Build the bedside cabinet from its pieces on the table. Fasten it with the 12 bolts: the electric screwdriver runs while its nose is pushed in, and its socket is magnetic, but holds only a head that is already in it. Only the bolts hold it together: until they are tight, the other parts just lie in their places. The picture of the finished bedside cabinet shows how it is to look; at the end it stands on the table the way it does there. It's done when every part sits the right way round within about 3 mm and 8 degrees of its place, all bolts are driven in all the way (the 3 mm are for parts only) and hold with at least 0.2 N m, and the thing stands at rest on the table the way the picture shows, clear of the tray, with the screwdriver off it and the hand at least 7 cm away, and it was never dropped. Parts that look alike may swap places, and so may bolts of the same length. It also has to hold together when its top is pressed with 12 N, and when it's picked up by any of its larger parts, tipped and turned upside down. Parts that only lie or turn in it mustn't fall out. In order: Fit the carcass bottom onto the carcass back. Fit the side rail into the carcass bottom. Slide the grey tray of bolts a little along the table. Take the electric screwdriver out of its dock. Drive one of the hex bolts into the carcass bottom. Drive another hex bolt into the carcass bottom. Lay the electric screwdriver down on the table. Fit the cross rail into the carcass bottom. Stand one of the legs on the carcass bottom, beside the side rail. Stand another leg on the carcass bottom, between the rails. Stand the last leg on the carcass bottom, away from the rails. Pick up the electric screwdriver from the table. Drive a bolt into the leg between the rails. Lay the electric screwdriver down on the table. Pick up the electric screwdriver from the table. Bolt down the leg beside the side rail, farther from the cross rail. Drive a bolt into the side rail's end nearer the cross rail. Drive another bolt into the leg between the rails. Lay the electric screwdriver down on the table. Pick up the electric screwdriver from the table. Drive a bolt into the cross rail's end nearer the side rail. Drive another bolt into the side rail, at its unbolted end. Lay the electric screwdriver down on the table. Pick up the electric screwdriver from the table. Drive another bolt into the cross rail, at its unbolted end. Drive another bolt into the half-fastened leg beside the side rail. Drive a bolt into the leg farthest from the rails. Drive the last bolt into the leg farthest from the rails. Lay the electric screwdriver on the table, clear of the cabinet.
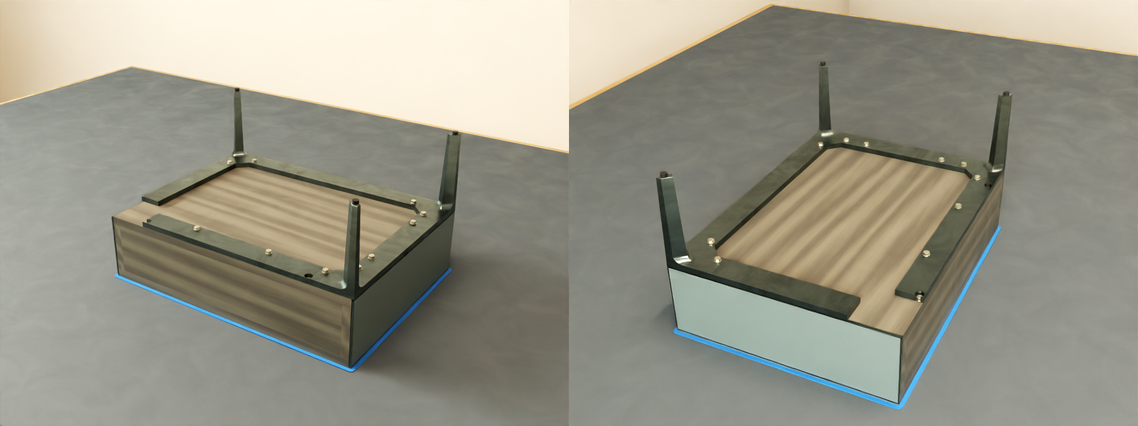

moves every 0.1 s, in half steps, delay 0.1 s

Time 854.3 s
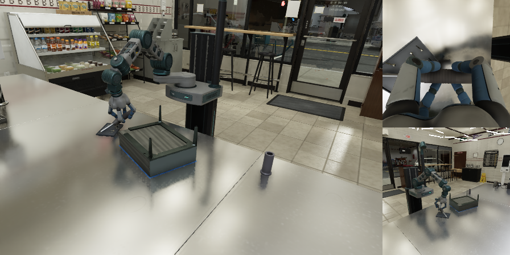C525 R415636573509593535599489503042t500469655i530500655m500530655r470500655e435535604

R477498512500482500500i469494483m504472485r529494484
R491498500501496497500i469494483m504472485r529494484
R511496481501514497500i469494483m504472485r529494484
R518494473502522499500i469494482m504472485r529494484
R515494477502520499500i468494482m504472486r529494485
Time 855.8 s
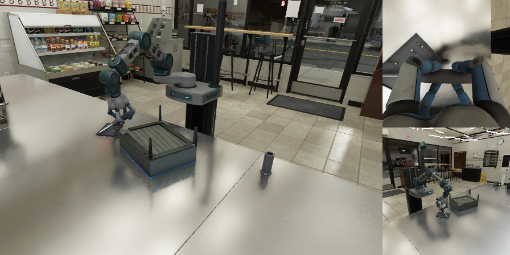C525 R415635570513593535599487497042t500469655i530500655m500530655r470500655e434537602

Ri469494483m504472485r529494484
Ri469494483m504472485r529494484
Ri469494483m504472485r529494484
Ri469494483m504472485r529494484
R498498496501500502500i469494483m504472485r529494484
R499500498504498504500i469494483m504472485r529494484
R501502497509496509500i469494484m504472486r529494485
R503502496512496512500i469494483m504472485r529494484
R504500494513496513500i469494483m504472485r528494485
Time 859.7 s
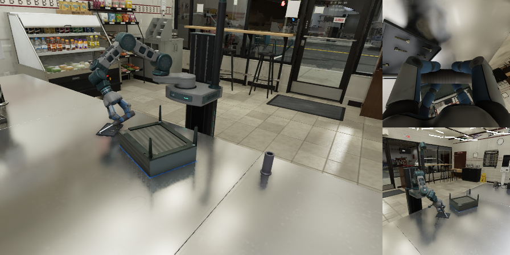C525 R416636569557578474578439490042t500469655i530500655m500530655r470500655e409541626

R499500503484506486500t500518492i469494483m504472485r528494485
R499500503487506487500i469494483m504472485r528494485
R499500503498502496500i469494484m504472485r529494485
R500498500508496507500i469494483m504472485r529494485
R502498499515494513500i469494483m504472485r528494485
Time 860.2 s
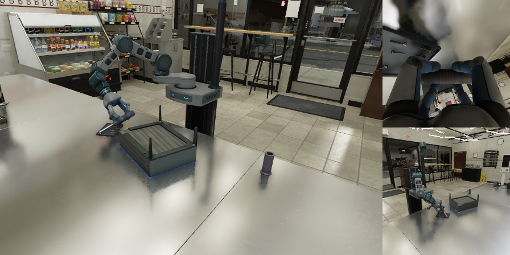C525 R416636569561571465574433492042t500469655i530500655m500530655r470500655e404545629

R501496497517492512500i469494483m504472485r528494485
R500498500517492512500i469494483m504472485r528494485
R499498498516492514500i469494483m504472485r528494485
R501498497516492514500i469495483m504472485r528494485
R503498496515492513500i469495483m504472485r528494485
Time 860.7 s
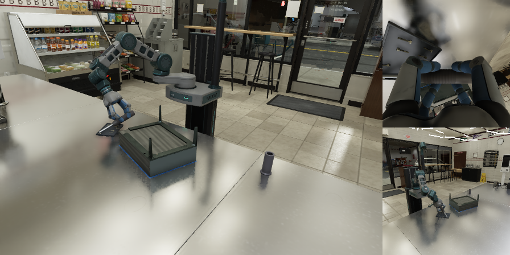C525 R416636569553583482582445488042t500469655i530500655m500530655r470500654e411539623

R503498496515492513500i469495483m504472485r528494485
R502498499516492514500i469495483m504472485r528494485
R502498499516492514500i469495483m504472485r528494485
R502498499515492513500i469495483m504472485r528494485
R503494501511496508500i469495483m504472485r528494485
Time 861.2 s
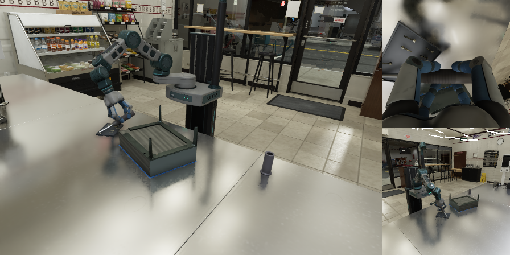C525 R416636569543590498589457487042t500469655i530500655m500530655r470500654e417536618

R504492504i469495483m504472485r528494485
R505490506i469495483m504472485r528494485
R504486509498498501500i469495483m504472485r528494485
R504484513497498504500i469495483m504472485r528494485e504484522
R508482521497500504500i469495483m504472485r529494485
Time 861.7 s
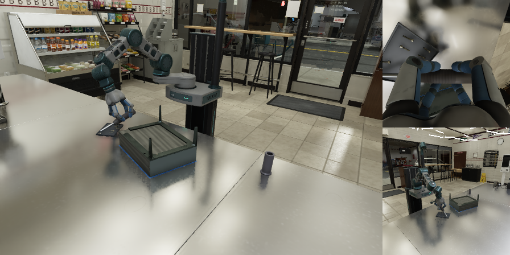C525 R417633571541591499590459488042t500469655i530500655m500530655r470500654e419533620

R510484524i469495483m504472485r529494485
R512490519498500501500i469495483m504472485r528494485
R507494514497500504500i469495483m504472485r529494485
R504494512i469495483m504472485r529494485
Ri469495483m504472485r529494485
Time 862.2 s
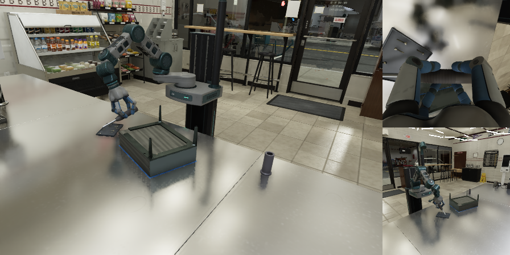C525 R419631576539592498591461488042t500469655i530500655m500530655r470500655e421529625

Ri469495483m504472485r529494485
R500498500t500517493i469495483m504472485r529494485
Ri469495483m504472485r529494485
Ri469495483m504472485r529494485
Rt500519492i469495483m504472485r529494485
Ri469495483m504472485r529494485
Rt500518492i469495483m504472485r529494485
Ri469495483m504472485r529494484
Ri469495483m504472485r529494485
Ri469495483m504472485r529494485
Ri469495483m504472485r529494485
Ri469495483m504472485r529494485
Ri469495483m504472485r529494485
R500498500502498504500i469495483m504472485r529494485
R500498500506496508500i469495483m504472485r529494485
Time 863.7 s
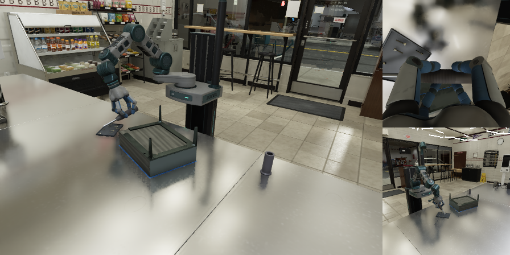C525 R419631576539592498591461488042t500469655i530500655m500530655r470500655e422528625

R501498497513494513500i469495483m504472485r529494485
R501496497520492517500i469495483m504472485r529494485
R501496497519492515500i469495483m504472485r529494484
R501496497516494514500i469495483m504472485r529494484
R500498500516494514500i469495483m504472485r529494485
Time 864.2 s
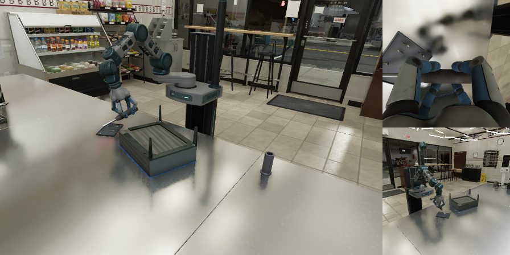C525 R419631576529595511595472489042t500469655i530500655m500530655r470500655e427528620

R502498499516494514500i469495483m504472485r529494485
R503498496517492516500i469495483m504472485r529494485
R502498495518492518500i469495483m504472485r529494485
R503498496516494514500i469495483m504472485r529494485
R504498498512496510500i469495483m504472485r529494485
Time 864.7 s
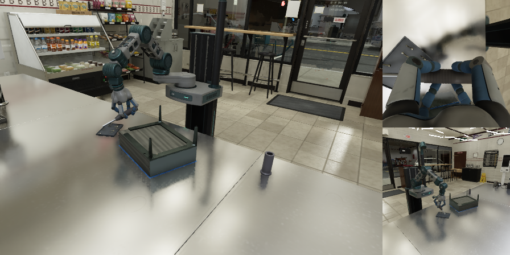C525 R419631576516595527599486492042t500469655i530500655m500530655r470500655e434529613

Ri469495483m504472485r529494485
Rt500519492i469495483m504472485r529494485
Ri469495483m504472485r529494485
Ri469495483m504472485r529494485
Ri469495483m504472485r529495485
Ri469495483m504472485r529495485
Ri469495483m504472485r529495485
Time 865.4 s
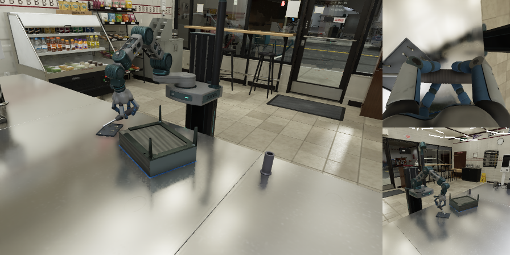C525 R419631576511594532599491493042t500469655i530500655m500530655r470500655e436530610

Ri469495483m504472485r529495485
Ri469495483m504472485r529495485
Ri469495483m504472485r529495485
Ri469495483m504472485r529495484
Ri469495483m504472485r529495484
Ri469495483m504472485r529495485
Ri469495483m504472485r529495485
Ri469495483m504472485r529495485
Ri469495483m504472485r529495484
Ri469495483m504472485r529495484
Ri469495483m504472485r529495484
Ri469495483m504472485r529495485
Ri469495483m504472485r529495485
Ri469495483m504472485r529495484
Ri469495483m504472485r529495484
Ri469495483m504472485r529495484
Ri469495483m504472485r529495484
Ri469495483m504472485r529495484
Ri469495483m504472485r529495484
Ri469495483m504472485r529495484
Ri469495483m504472485r529495484
Ri469495483m504472485r529495484
R501498497i469495483m504472485r529495484
R504500494497504499500i469495483m504472485r529495484
R508500485495512498500i469495483m504472485r529495484
R513500473494520496500i469495483m504472485r529495484
R520500459491528496500i469495483m504472485r529495485
R523500448489534492500i469495483m504472485r529495485
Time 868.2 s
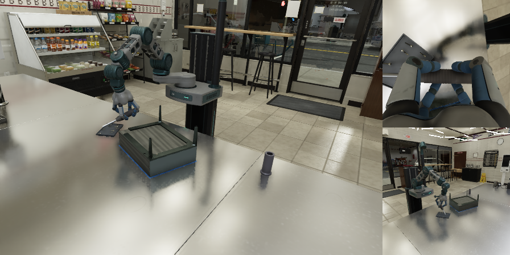C525 R422631570517595526597488480042t500469655i530500655m500530655r470500655e434531609

R523500448488538490500i469495483m504472485r529495485
R522504449488536490500i469495482m504472485r529495484
R521504456491530491500i469495483m503472485r529495485
R517504467494524492500i469495483m503472485r529495484
R510504479495516494500i469495483m503472485r529495484
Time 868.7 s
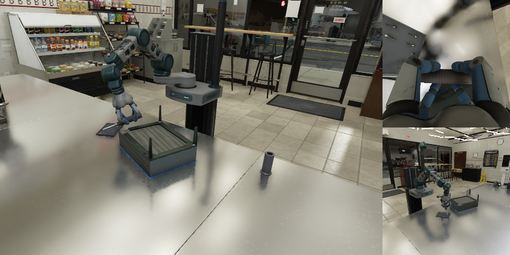C525 R427632558529595513587479456042t500469655i530500655m500530655r470500655e432533606

R504506489i469495483m503472485r529495484
Ri469495483m503472485r529495484
R500500500500500500500i469495483m503472485r529495484
Ri469495483m503472485r529495484
Ri469495483m503472485r529495484
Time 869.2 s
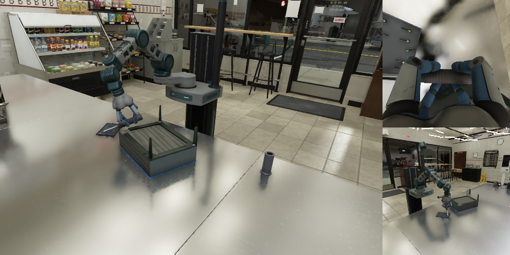C525 R428634556532594510584477452042t500469655i530500655m500530655r470500655e431534604

Ri469495483m503472485r529495484
Ri469495483m503472485r529495484
Ri469495483m503472485r529495484
Ri469495483m503472485r529495484
Ri469495483m503472485r529495484
Ri469495483m503472485r529495484
Ri469495483m503472485r529495484
Ri469495483m503472485r529495484
R500496500i469495483m503472485r529495484
R498490501i469495483m503472485r529495484
R494486505499502503500i469495483m503472485r529495484
R483486515500506504500i469495483m503472485r529495484
R472488529501508506500i469495483m503472485r529495484
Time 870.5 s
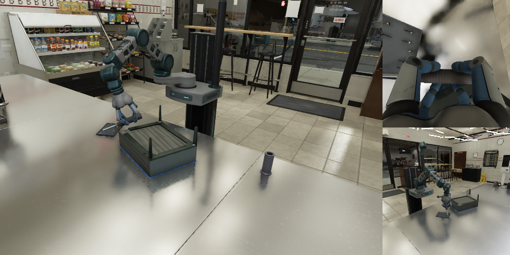C525 R427632556531595509584478451042t500469655i530500655m500530655r470500655e431533605

R461492542501510511500i469495483m503472485r529495484
R452498555500512513500i469495483m503472485r529495484
R447504564499514516500i469495483m503472485r529495484
R443508569499516516500i469495483m503472485r529495484
R441508570499516516500i469495483m503472485r529495484
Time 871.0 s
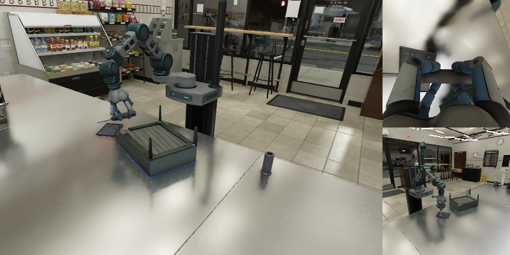C525 R415632570521598506580486442042t500469655i530500655m500530655r470500655e430527616

R439508570499516516500i469495483m503472485r529495484
R437508571499516516500i469495483m503472485r529495484
R437510571497516517500i469495483m503472485r529495484
R436514570497516517500i469495483m503472485r529495484
R441518565498514514500i469495483m503472485r529495484
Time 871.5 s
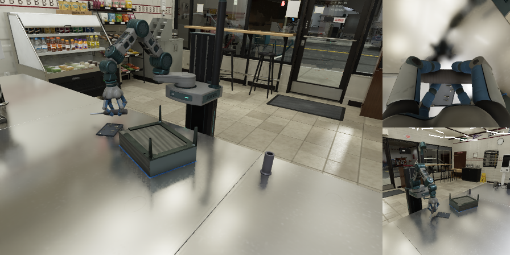C525 R398636589508600502572496430042t500469655i530500655m500530655r470500655e427522629

R449522554499512512500i469495483m503472485r529495484
R461524542498510510500i469495483m503472485r529495484e485510523
R476524528499508507500i469495483m503472485r529495484
R486520516498504505500i469495483m503472485r529495484
R494516505i469495483m503472485r529495484
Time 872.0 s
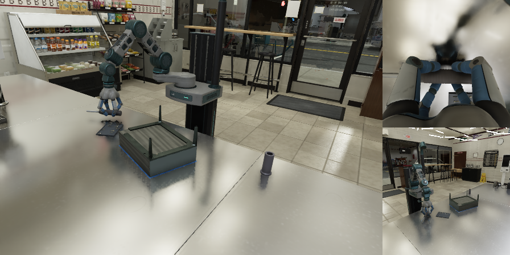C525 R388642601499600500565501424042t500469655i530500655m500530655r470500655e423524636

R498510501501500502500i469495483m503472485r529495484
Ri469495483m503472485r529495484
Ri469495483m503472485r529495484
Ri469495483m503472485r529495484
Ri469495483m503472485r529495484
Ri469495483m503472485r529495484
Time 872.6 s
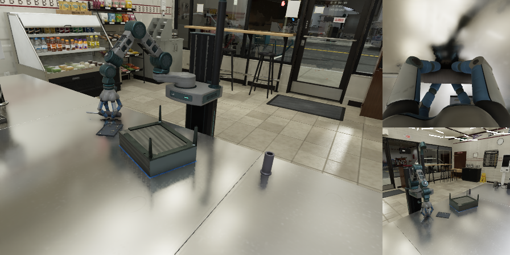C525 R387644601498600500565501424042t500469655i530500655m500530655r470500655e422525635

Ri469495483m503472485r529495484
Ri469495483m503472485r529495484
Ri469495483m503472485r529495484
Ri469495483m503472485r529495484
Ri469495483m503472485r529495484
R500500500i469495483m503472485r529495484
R500502500i469495483m503472485r529495484
R498504501i469495483m503472485r529495484
Ri469495483m503472485r529495484
R498500501i469495483m503472485r529495484
R499500498i469495483m503472485r529495484
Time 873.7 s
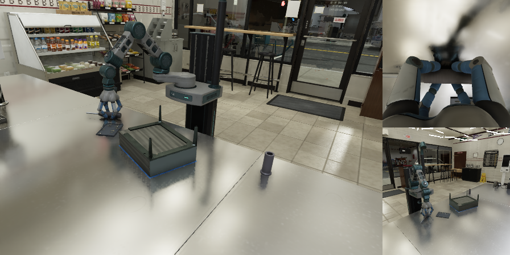C525 R387645602499600501565501424042t500469655i530500655m500530655r470500655e421526635

R499502498i469495483m503472485r529495484
R500502500i469495483m503472485r529495484
Ri469495483m503472485r529495484
R501500502i469495483m503472485r529495484
R500502500i469495483m503472485r529495484
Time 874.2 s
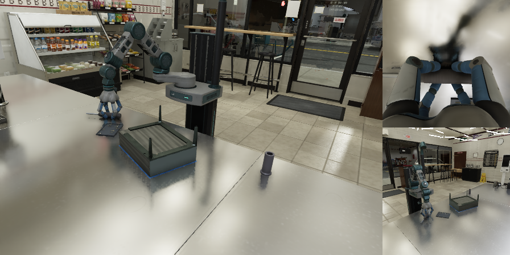C525 R387646602498600500565501424042t500469655i530500655m500530655r470500655e421526635

R500502500i469495483m503472485r529495484
R500498500t500518492i469495483m503472485r529495484
Ri469495483m503472485r529495484
Ri469495483m503472485r529495484
Ri469495483m503472485r529495484
Ri469495483m503472485r529495484
Ri469495483m503472485r529495484
Ri469495483m503472485r529495484
R500500500t500512495i481497491m502482492r518497491
Rt500502499i497499499m500497499r503499499
Rt500498500i502500500m500502500r498500500
Rt500496500i503500500m500504500r497500500
Rt500492501i508500501m500509501r491500501
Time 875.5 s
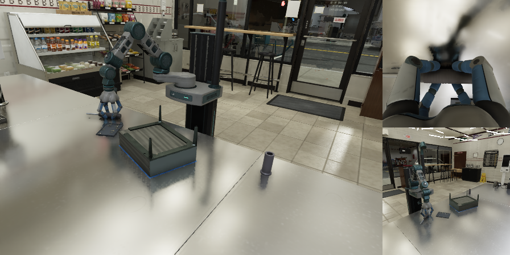C525 R387646602498600500565501424045t500467655i532500655m500532655r468500655e421526634

Rt500484502i517500502m500518502r483500502
Rt500485502i520500502m500520502r482500502
Rt500491501i519500501m500519501r490500501
Rt500498500i514500501m500515501
Ri510500501
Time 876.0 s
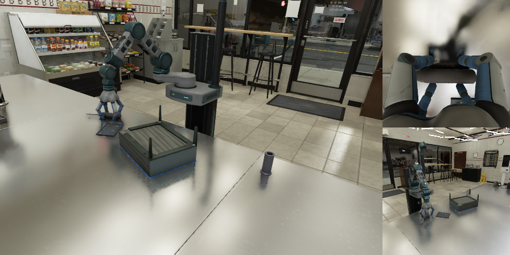C525 R386646602498600500565501424084t500450657i553500657m500553657r451500657e421526635

R500504500500500500500i506500501
Ri503500501m500503501
Ri501500501m500500501r500500501
R503504501i499500501m500498501
Ri498500501m500497501
Ri497500501m500495501
Ri496500500m500494500
Ri495500500m500493500
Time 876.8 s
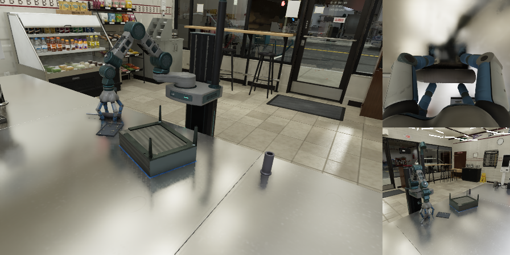C525 R387646601499600500565500424084t500451657i554500658m500554658r451500658e421526635

Ri494500500m500493500
Ri494500500m500493500
Ri493500499m500493499
Rm500493499
Ri494500499m500494499
Rt500503501i494500500m500494500r503500500
R498500501t500504500i493500499m500493499r508500499
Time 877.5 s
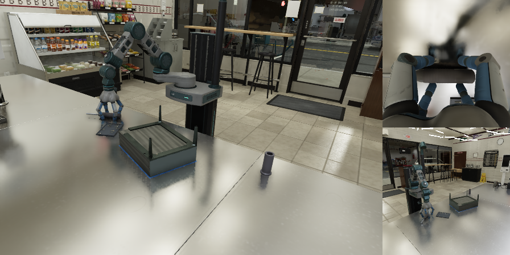C525 R387646601499600500565500424077t500451657i548500657m500548657r451500658e421526635

R496498502500500500500t500511498i484500497m500484497r518500496
R497494499t500501500i501500500m500501500r501500500
R499490498r495500501
R502494499502500499500t500495501
hold
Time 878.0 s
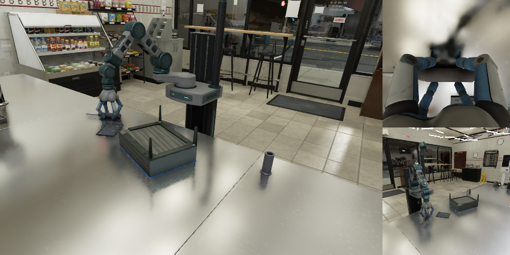C525 R387645601500600500565500424072t500454657i545500657m500545657r455500658e421526635

R500500500
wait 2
R500502500
hold
R500504500
R501506502
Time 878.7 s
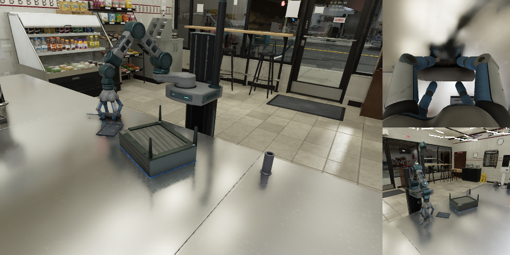C525 R387645601500600501565501424074t500453657i546500657m500546657r454500658e421526635

R500506500
R500504500
R499504498
R500504500
R500500500
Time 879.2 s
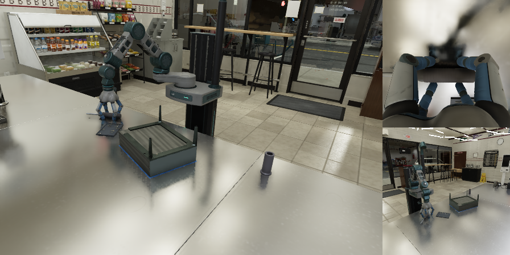C525 R387646601500600500565501424074t500453657i546500657m500546657r454500657e420526634

Rr499500500
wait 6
R501498502499500498500r499500500
hold
R499498503
hold
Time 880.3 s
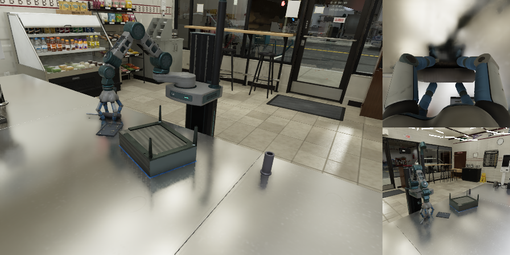C525 R387646601501600500565500424074t500453657i546500657m500546657r453500657e420526635

Rr501500500
hold
Rt500505500i496500500m500496500r505500500
Rr505500500
Rt500505500i496500500m500496500r505500500
Rt500505500i496500500m500496500r505500500
Rt500504500i496500500m500496500r505500500
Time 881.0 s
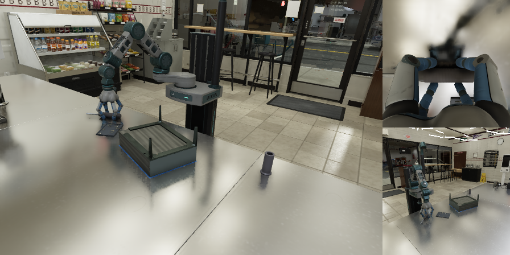C525 R387646602501600500565500424065t500458657i543500657m500543657r458500657e420526635

Ri496500500m500496500
Rt500504499i495500499m500495499r506500499
Rt500509497i488500496m500487496r513500496
Rt500513496i481500494m500481494r519500493
Rt500519492i473500488m500472488r528500487
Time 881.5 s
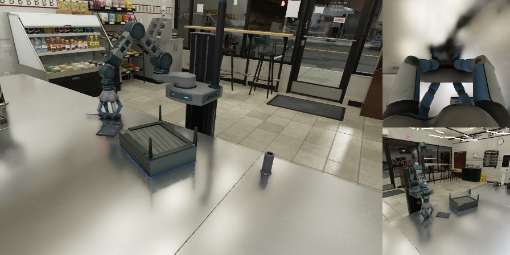C525 R387646602501600500565500424051t500465656i535500656m500535656r466500656e420526635

R499498498t500524489i466500482m500466482r535500481
Ri467500483m500467483
Rt500522490
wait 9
Rt500518492i472499486m500472486r529499485
Rt500508497i488500495m500488495r513500495
Rt500499500i501500500m500501500r499500500
